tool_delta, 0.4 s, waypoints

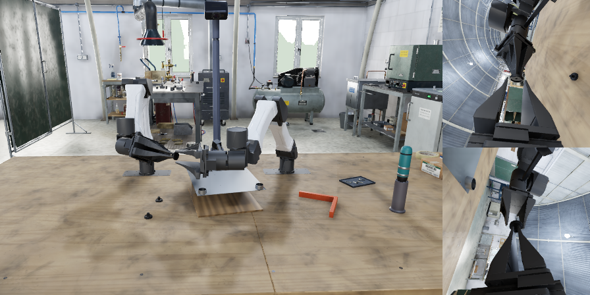R -151 306 1001, 78 -9 -62, 24 -87 42, 7. L -127 306 987, -100 0 -2, 0 100 -3, 31. Camera 502, 0 27 96, 100 0 0

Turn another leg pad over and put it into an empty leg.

R500500500500499500496 L500500500500500500494
